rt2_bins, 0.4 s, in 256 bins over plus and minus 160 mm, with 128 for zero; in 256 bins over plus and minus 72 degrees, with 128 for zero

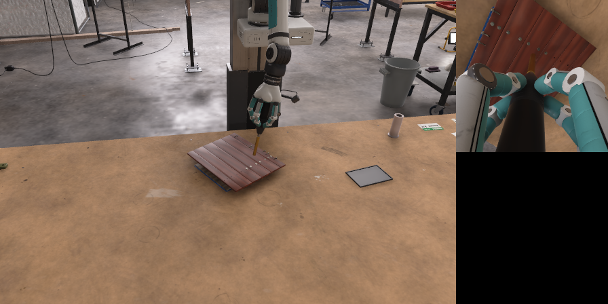R 602 -115 206, 15 -22 -96, 15 -96 24, 26, tips 0 -24 146, 18 -6 144, 10 15 144, -14 16 145, -24 -8 145. Base. Camera 1743 -397 864, -82 11 -56, 14 99 0

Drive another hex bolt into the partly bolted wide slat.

0 111 148 126 109 144 184 237 128 128 128 128 128 128 129 128 128 128 128 128 128 128 128 128 128 128
